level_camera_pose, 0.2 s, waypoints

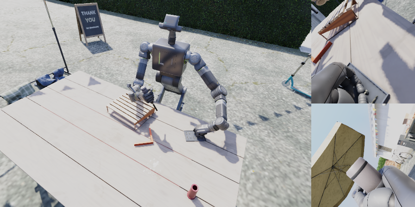R 30 624 870, 85 -52 6, -2 -15 -99, 0, tips 36 63 103, 19 35 72, 5 35 74, -9 29 69, -20 28 68. L 371 952 775, -5 100 2, 94 6 -35, 0, tips 18 -40 104, 19 -54 105, 6 -44 63, -10 -42 56, -21 -40 51. Base. Camera 948, 3 65 76, 100 -5 0
R508656467585448506498485401000t500500500i500500500m500500500r500500500l500500500 L593738444495600502594506465000t500500500i500500500m500500500r500500500l500500500 B500500500

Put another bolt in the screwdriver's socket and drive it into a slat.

R507656467586449506498485401000t498511493i501511483m501505477r498513480l498512481 L593739444496600501593504464001t500497500i500503499r499498499l500499500
